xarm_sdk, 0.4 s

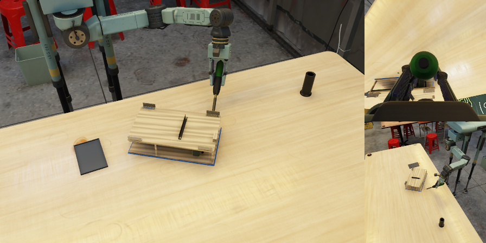R 618 495 853, 32 -16 -93, 58 82 6, 30. Base. Camera 1669 -11 1713, -69 23 -68, 34 94 -3
arm.set_servo_cartesian([618.0, 494.8, 853.3, 176.5, 21.0, 143.5])
arm.set_gripper_position(213)
base.move(0.0, 0.0, 0.0)

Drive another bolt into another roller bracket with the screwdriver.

arm.set_servo_cartesian([629.4, 486.6, 852.8, 176.4, 21.3, 143.4])
arm.set_gripper_position(11)
